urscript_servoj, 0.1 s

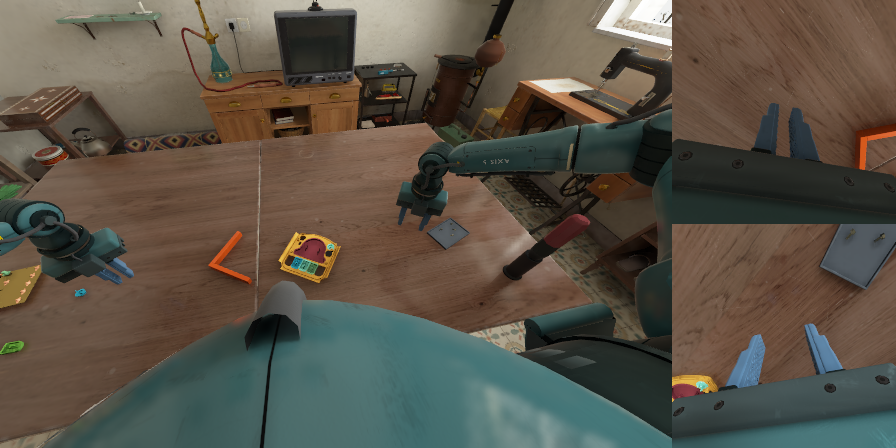R joints 94 53 -121 96 -90 62 74, 460 -304 88, 0 0 -100, -53 -85 0, 48. L joints 60 70 -75 89 -100 76 49, 441 436 90, 0 -1 -100, 50 -86 1, 14. Torso joints 417. Base. Camera 104 -15 580, 62 -12 -77, -20 -98 0
servoj([1.6435, 0.9288, -2.1129, 1.6681, -1.5691, 1.0882, 1.2875]) # right
rq_move(144) # right
servoj([1.0416, 1.2169, -1.3099, 1.5485, -1.7383, 1.3255, 0.8533]) # left
rq_move(223) # left
set_torso([0.417])
set_base([0.000, 0.000, 0.0000])

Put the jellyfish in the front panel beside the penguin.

servoj([1.6431, 0.9278, -2.1130, 1.6668, -1.5682, 1.0888, 1.2869]) # right
servoj([1.0354, 1.2369, -1.2889, 1.4104, -1.7052, 1.3173, 0.8142]) # left
